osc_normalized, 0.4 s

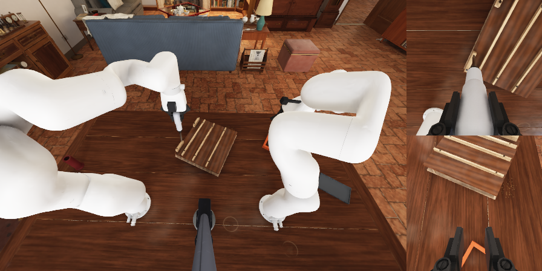R 415 -348 251, 0 64 -77, 100 1 0, 26. L 397 140 283, 0 0 -100, 0 -100 0, 34. Camera -87 2 799, 59 2 -81, 3 -100 0

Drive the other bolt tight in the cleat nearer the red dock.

[0.000, 0.000, 0.000, 0.000, 0.000, 0.000, 0.41, 0.012, 0.000, -0.013, 0.000, 0.000, 0.000, 1.00]
